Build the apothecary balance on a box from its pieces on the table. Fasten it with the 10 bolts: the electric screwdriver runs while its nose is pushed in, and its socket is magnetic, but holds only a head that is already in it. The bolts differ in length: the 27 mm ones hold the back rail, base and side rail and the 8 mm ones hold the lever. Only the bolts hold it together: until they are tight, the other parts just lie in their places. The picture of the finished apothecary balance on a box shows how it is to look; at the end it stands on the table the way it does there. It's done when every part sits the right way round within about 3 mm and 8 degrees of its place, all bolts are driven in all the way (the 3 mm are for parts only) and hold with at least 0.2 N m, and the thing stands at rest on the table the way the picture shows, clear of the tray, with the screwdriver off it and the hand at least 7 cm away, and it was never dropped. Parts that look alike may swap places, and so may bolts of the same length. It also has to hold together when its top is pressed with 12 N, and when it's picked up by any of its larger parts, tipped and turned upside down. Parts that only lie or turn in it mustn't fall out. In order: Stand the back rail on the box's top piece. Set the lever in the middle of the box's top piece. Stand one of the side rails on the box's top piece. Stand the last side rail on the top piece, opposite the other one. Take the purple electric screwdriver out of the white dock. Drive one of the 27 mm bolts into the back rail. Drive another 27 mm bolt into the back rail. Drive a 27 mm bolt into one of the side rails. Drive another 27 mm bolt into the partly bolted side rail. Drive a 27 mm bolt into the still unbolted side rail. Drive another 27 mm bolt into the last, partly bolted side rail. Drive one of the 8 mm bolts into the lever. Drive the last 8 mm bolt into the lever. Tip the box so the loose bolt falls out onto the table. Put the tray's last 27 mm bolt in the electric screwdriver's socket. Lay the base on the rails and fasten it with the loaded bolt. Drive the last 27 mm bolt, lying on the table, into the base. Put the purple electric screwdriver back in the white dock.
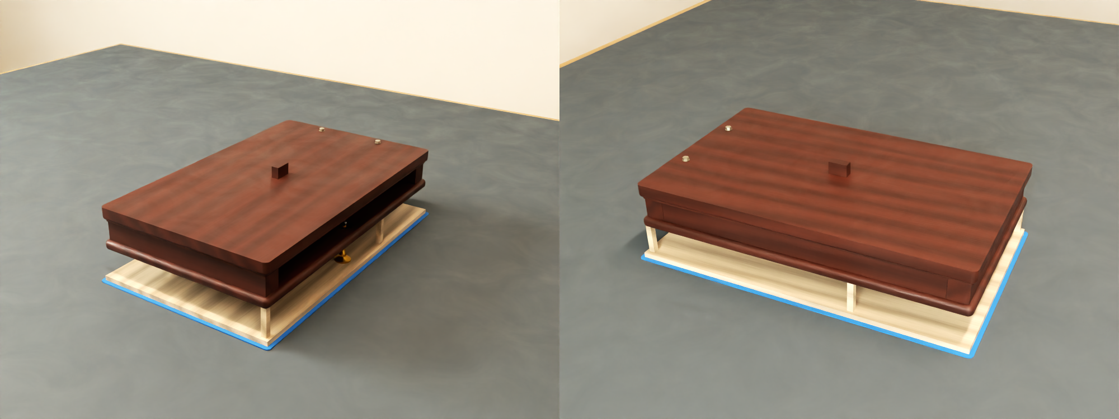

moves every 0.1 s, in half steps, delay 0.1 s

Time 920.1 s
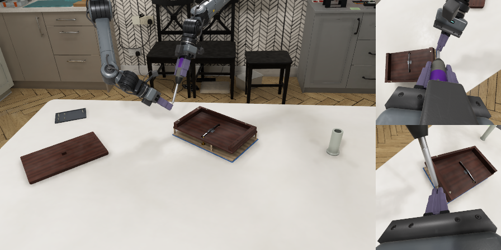C532 R474675561575566509541464416001e404579606 L484646579471581450442527577035e562563659

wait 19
L502498499
L503496501
hold
hold
L499502498
L497504499
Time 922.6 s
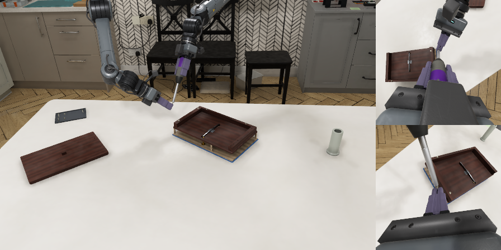C532 R474675561575565509541464416001e404579606 L485645580471582450442527577035e562562659

L499502496
hold
hold
L501502497499502498500
L501500497498508494500
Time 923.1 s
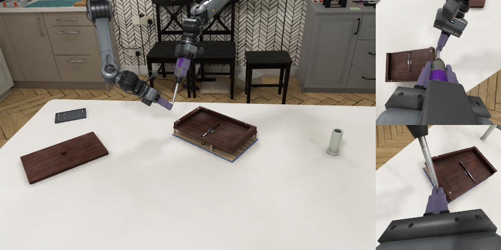C532 R474675561575565509541464416001e404579606 L485645579471582450442527577035e562563659

hold
L499500498502490506500
L499502498504482511500
L499504496501494502500
L500504494498506494500
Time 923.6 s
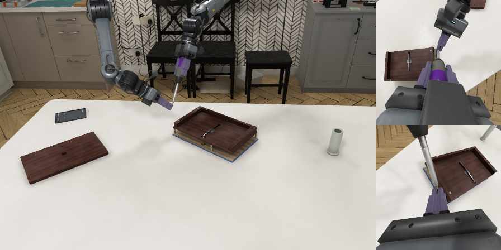C532 R474675561575565509541464416001e404579606 L485645579471582450439524575035e562562659

hold
hold
L499502498
hold
hold
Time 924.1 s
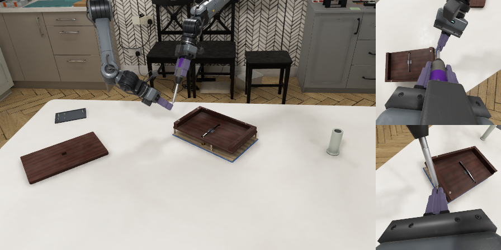C532 R474675561575565509541464416001e404579606 L485646579471582450442526577035e562563659

hold
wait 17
L499502498501494504500
L499502498504482511500
L499502498503488507500
L499502498498508494500
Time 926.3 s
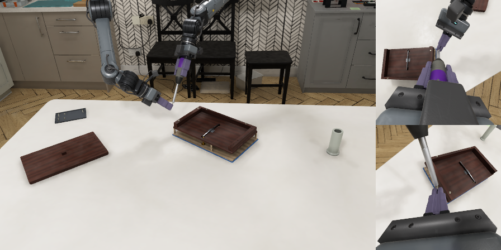C532 R474675561575565509541464416001e404579606 L485646579471582450435522573035e561562660

L499502498492522486500
L500502500491526482500
L499502498496512491500
L499504498504492505500
L499504498505486509500
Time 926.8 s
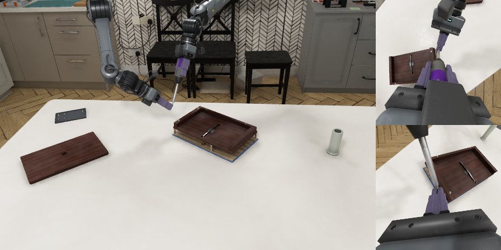C532 R474675561575565509541464416001e404579606 L485646579472582450447530579035e562563658

L499502498502492506500
L499502498
hold
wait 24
L499500498
L500496500
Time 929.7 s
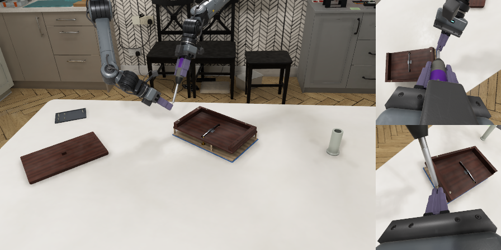C532 R474675561575565509541464416001e404579606 L485646579471582450442527577035e562563659

L501492502
L501488502500498500500
L497486503
L494488502501498502500
L496492501501498502500
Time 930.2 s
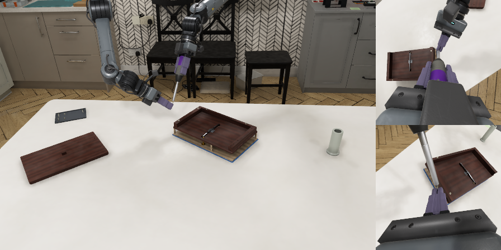C532 R474674561576565509541464416001e404579606 L484643580472582450441527576035e562562660

L498494501
R500502500
hold
hold
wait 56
L500498500500498500500
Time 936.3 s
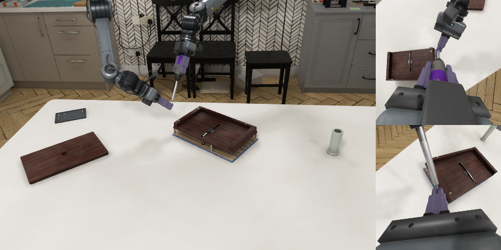C532 R474675561576565509541464416001e404579606 L484643580472582450440526576035e562562660

L498498501
L496498501500498500500
L497498503499496498500
L497496503499494498500
R500500500 L495496504499494498500
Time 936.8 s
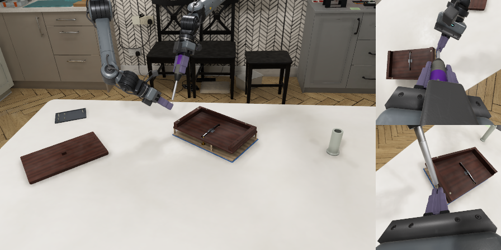C532 R474675561576565509541464416001e404579606 L483642580474582449438526574035e560562661

L494496502499494498500
L494498502499496498500
hold
hold
hold
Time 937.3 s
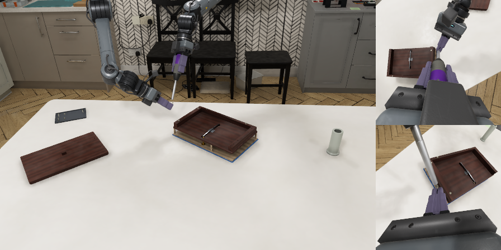C532 R474675561576565509541464416001e404579606 L482642581477582448436528572035e556563663

hold
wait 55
L503502501
L505508502
L504510500
R500498500 L501508497
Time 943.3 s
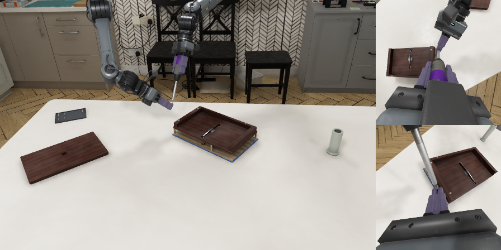C532 R474675561576565509541464416001e404579606 L483644581477582448436528572035e557563662

L499504496
L499502496
L499502498
L499502498
R500500500 L499500496
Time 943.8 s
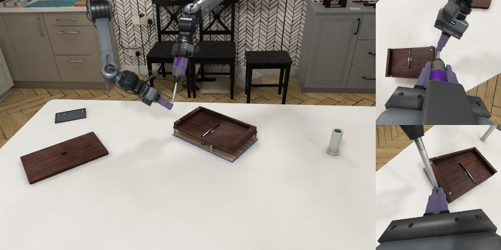C532 R474675561575565509541464416001e404579606 L483645580477582448436528572035e556563662

L500498494
hold
L503500497500498500500
L503500501501494504500
L501500502502490506500
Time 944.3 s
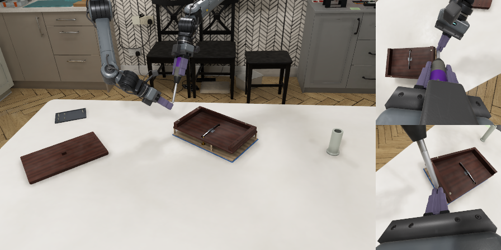C532 R474675561576565509541464416001e404579606 L483645580477582448435527571035e556564661

L501500502499500498500
L501500502496516489500
L502500499
L502502499502498499500
L499502498503492503500
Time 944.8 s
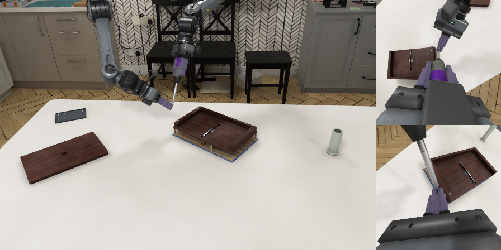C532 R474675561576565509541464416001e404579606 L483645580477582448439529573035e557564661

L500502500
hold
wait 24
L500500500
L501498502
L500494504
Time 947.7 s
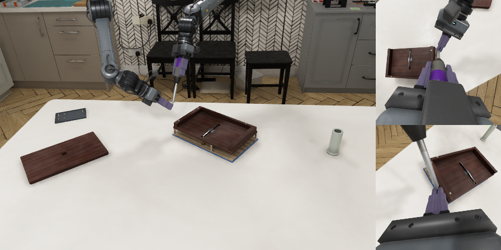C532 R474675561575565509541464416001e404579606 L483645580477582448436528572035e556564661

L500490506
L498488505500502500500
L498486505
L499488503499502498500
L498492501499504498500
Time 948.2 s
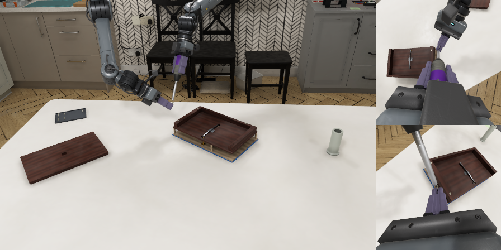C532 R474674561576565509541464416001e404579606 L483643581477583448437528573035e557563662

L497494499
R500502500
hold
hold
hold
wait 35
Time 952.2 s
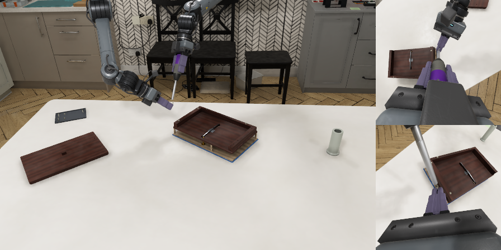C532 R474675561576565509541464416001e404579606 L482642581477583449438529573035e557563662

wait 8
L500496500
L497494499501498497500
L495494498505498496500
L493494494505498496500
L495494491504498494500
L495494493506498493500
